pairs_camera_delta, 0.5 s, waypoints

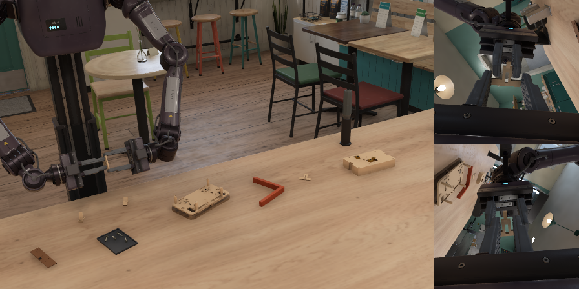R -364 62 1625, 90 -23 37, -26 -96 6, 16. L -340 56 1625, -82 19 -54, 26 96 -5, 41. Base. Camera 1662, -5 -91 -41

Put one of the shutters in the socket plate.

R: position x=-34 y=+9 z=-15 rotation rx=-0.1 ry=+0.0 rz=-0.1 | L: position x=+0 y=+0 z=+0 rotation rx=-0.1 ry=+0.0 rz=+0.0 grip=-10
